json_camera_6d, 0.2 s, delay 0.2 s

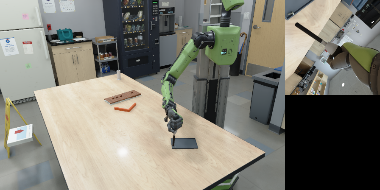R 138 175 1123, -57 35 -75, 82 26 -50, 0, tips 35 64 103, 20 38 67, 6 37 66, -10 35 59. Base. Camera 778, -4 -92 -40
{"arm": {"position": [0.138, 0.175, 1.123], "rotation": [-0.020, 0.899, 0.437, 0.824, 0.262, -0.502], "gripper": 0.000, "thumb": [0.035, 0.064, 0.103], "index": [0.020, 0.038, 0.067], "middle": [0.006, 0.037, 0.066], "ring": [-0.010, 0.035, 0.059]}, "base": [0.000, 0.000, 0.000]}

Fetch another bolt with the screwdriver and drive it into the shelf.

{"arm": {"position": [0.148, 0.165, 1.121], "rotation": [-0.269, 0.835, 0.480, 0.775, 0.483, -0.407], "gripper": 0.000, "thumb": [0.035, 0.065, 0.101], "index": [0.020, 0.045, 0.059], "middle": [0.005, 0.047, 0.059], "ring": [-0.010, 0.045, 0.053]}, "base": [0.000, 0.000, 0.000]}
